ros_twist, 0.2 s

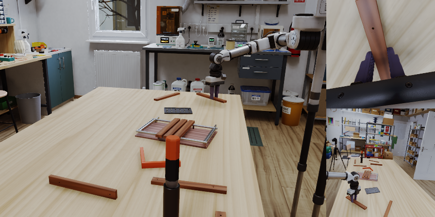R 641 -223 44, 0 0 -100, 69 73 0, 25. Base. Camera 614 1531 494, 17 -94 -29, -98 -19 1

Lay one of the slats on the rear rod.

twist: {linear: {x: -0.006, y: 0.000, z: 0.129}, angular: {x: 0.00, y: 0.00, z: 0.00}}
gripper: {position: 0.000}
cmd_vel: {linear: {x: 0.000, y: 0.000}, angular: {z: 0.00}}
